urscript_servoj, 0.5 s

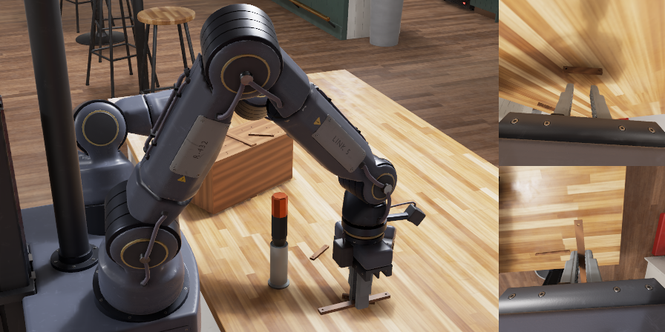R joints 10 20 -1 116 -29 43 10, 391 -295 971, 1 0 -100, -1 -100 0, 10. L joints -1 86 25 50 -18 67 -109, 535 -54 813, -35 -42 -84, 76 -64 0, 26. Torso joints 580. Base. Camera -103 -1123 1673, 31 84 -44, 94 -35 -1
servoj([0.1746, 0.3551, -0.0258, 2.0212, -0.4984, 0.7517, 0.1737]) # right
rq_move(231) # right
servoj([-0.0125, 1.4971, 0.4377, 0.8756, -0.3141, 1.1662, -1.9038]) # left
rq_move(195) # left
set_torso([0.580])
set_base([0.000, 0.000, 0.0000])

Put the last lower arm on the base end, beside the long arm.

rq_move(255) # right
servoj([-0.0460, 1.4370, 0.4305, 1.0091, -0.4714, 1.0574, -2.1675]) # left
rq_move(209) # left
